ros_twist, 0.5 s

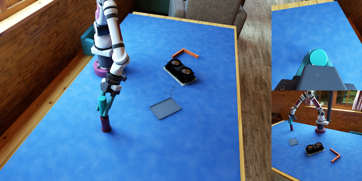R 179 -426 144, -21 -50 -84, -93 37 1, 33. Camera 486 -901 814, -22 67 -71, 95 31 0

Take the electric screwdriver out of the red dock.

twist: {linear: {x: -0.001, y: 0.002, z: 0.074}, angular: {x: 0.00, y: 0.00, z: 0.00}}
gripper: {position: 0.000}
